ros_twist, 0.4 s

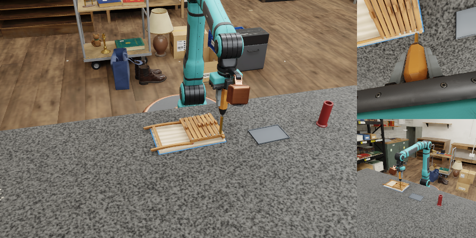R 603 -237 198, 0 0 -100, 27 96 0, 31. Base. Camera 1378 -929 855, -69 43 -58, 53 85 0

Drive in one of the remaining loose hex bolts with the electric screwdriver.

twist: {linear: {x: -0.021, y: 0.004, z: -0.004}, angular: {x: 0.00, y: 0.00, z: 0.00}}
gripper: {position: 0.000}
cmd_vel: {linear: {x: 0.000, y: 0.000}, angular: {z: 0.000}}
